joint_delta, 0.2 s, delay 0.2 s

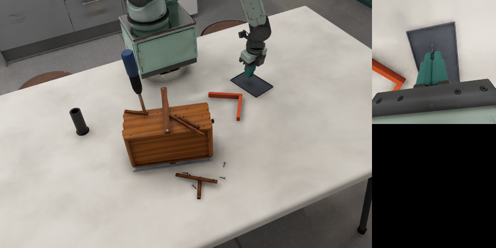R joints -33 55 18 113 -24 24 53, 253 276 45, -17 -4 -98, -25 97 0, 5. Camera 1240 -337 920, -67 22 -70, 39 92 -8

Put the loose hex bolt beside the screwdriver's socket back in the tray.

R496509495497498492501495
